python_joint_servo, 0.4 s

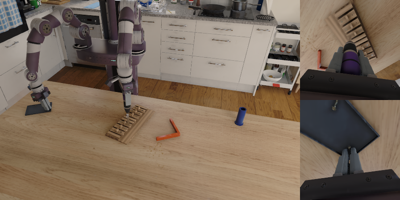R joints 19 39 50 67 25 29 -122, 452 -272 19, 3 21 -98, -99 16 0, 8. L joints 10 29 24 83 0 44 114, 492 264 187, -1 0 -100, -83 -55 0, 35. Torso joints 712. Base. Camera 1396 602 876, -79 -19 -58, -23 97 0
right.servo_j([0.324, 0.672, 0.872, 1.161, 0.436, 0.514, -2.124])
right.gripper.move(0.008)
left.servo_j([0.172, 0.501, 0.427, 1.444, 0.001, 0.775, 1.983])
left.gripper.move(0.035)
torso.move(0.712)
base.move(0.000, 0.000, 0.000)

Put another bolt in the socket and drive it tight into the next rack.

right.servo_j([0.323, 0.674, 0.871, 1.160, 0.435, 0.514, -2.123])
right.gripper.move(0.009)
left.servo_j([0.168, 0.502, 0.431, 1.445, -0.006, 0.766, 1.991])
left.gripper.move(0.026)
